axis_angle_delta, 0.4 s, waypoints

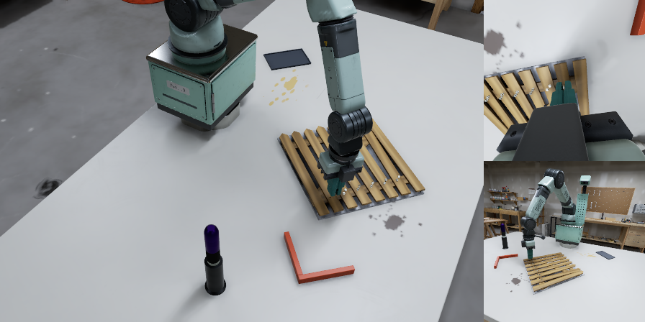R 483 -145 61, -1 1 -100, -67 -74 0, 5. Camera 680 -920 958, -36 59 -72, 85 52 0

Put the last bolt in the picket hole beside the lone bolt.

position: 0.1 -0.4 -0.4; rotation: -0.67 -0.67 -0.31 0.1; gripper: 0.5
